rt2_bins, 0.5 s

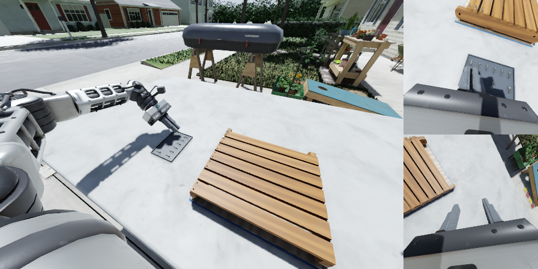R 490 -246 301, 56 26 -79, 82 -31 48, 52. L 459 344 39, 9 -75 -65, -99 -11 -2, 6. Base. Head 28 40. Camera 115 40 382, 68 36 -64, 47 -88 0

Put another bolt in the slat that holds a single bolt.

0 128 128 128 128 128 128 134 128 87 139 192 104 107 255 128 128 128 128 128
